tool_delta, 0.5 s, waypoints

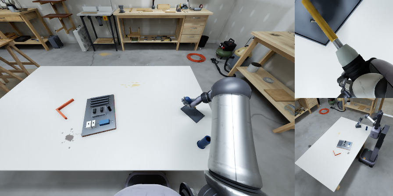R 255 530 442, -58 31 75, -40 70 -60, 0, tips 14 55 98, 18 60 104, 4 31 101, -11 48 102. Base. Head 0 50. Camera 1407, 0 76 65, 100 0 0

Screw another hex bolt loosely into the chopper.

R472555497473477445500t501510494i500493498m500497499r500500500 B500500500
